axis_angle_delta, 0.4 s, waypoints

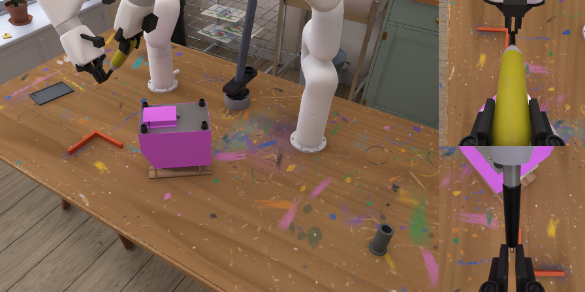R 427 -258 262, 0 57 -82, 100 0 0, 7. L 426 -101 417, 0 -39 -92, -100 -4 1, 33. Camera 1132 648 928, -63 -41 -66, -55 84 1

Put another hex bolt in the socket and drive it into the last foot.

right position: -1.7 -9.7 -4.9; rotation: 0.26 0.71 -0.66 0.4; gripper: 1.0
left position: -1.0 8.0 4.4; rotation: 0.45 -0.47 -0.76 22.2; gripper: 0.0
